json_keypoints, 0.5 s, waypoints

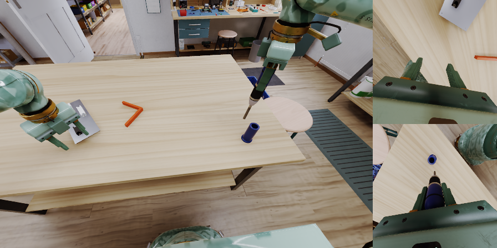R 502 -280 283, 0 0 -100, -83 56 0, 33. L 470 341 133, 0 0 -100, 76 -65 0, 60. Base. Camera 179 -9 520, 62 -8 -78, -12 -99 0
{"right": {"points": [501.4, -280.0, 402.8, 523.7, -295.1, 282.9, 479.7, -265.5, 282.7]}, "left": {"points": [470.4, 341.2, 252.5, 501.1, 314.8, 132.6, 439.8, 366.8, 132.4]}, "base": [0.0, 0.0, 0.000]}

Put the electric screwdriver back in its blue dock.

{"right": {"points": [495.8, -296.8, 404.5, 514.6, -308.3, 284.6, 478.7, -284.6, 284.4]}, "left": {"points": [469.9, 341.1, 252.6, 500.6, 314.6, 132.7, 439.9, 367.3, 132.5]}, "base": [-0.2, 0.1, 0.000]}
